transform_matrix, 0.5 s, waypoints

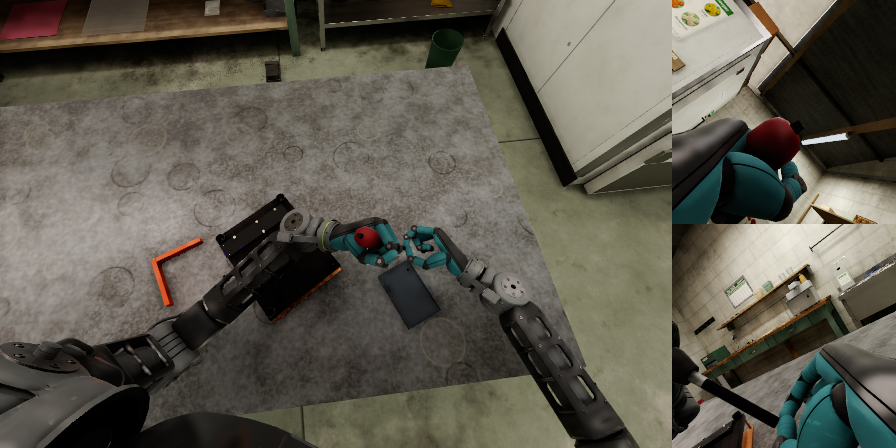R 432 -40 125, -34 88 -32, 89 42 20, 0, tips 18 42 105, 19 52 107, 7 45 63, -10 43 56. L 332 -28 289, -54 -82 19, -77 39 -51, 0, tips 35 -64 103, 20 -38 68, 6 -37 67, -9 -34 61. Base. Camera 209 23 736, 33 14 -93, 40 -92 0
right matrix: -0.314 0.886 -0.340 0.432 0.218 0.416 0.883 -0.040 0.924 0.203 -0.324 0.125; gripper: 0.000; thumb: 0.018 0.042 0.105; index: 0.019 0.052 0.107; middle: 0.007 0.045 0.063; ring: -0.010 0.043 0.056
left matrix: -0.339 -0.769 -0.541 0.332 0.420 0.391 -0.819 -0.028 0.842 -0.505 0.190 0.289; gripper: 0.000; thumb: 0.035 -0.064 0.103; index: 0.020 -0.038 0.068; middle: 0.006 -0.037 0.067; ring: -0.009 -0.034 0.061
base: 0.000 0.000 0.000

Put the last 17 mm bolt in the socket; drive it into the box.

right matrix: -0.310 0.883 -0.351 0.435 0.221 0.427 0.877 -0.043 0.925 0.194 -0.328 0.124; thumb: 0.018 0.046 0.103; index: 0.020 0.047 0.104
left matrix: -0.347 -0.765 -0.543 0.336 0.418 0.392 -0.820 -0.029 0.840 -0.511 0.183 0.290; thumb: 0.035 -0.066 0.102; index: 0.021 -0.046 0.057; middle: 0.005 -0.044 0.058; ring: -0.010 -0.042 0.054
base: 0.000 0.000 -0.001
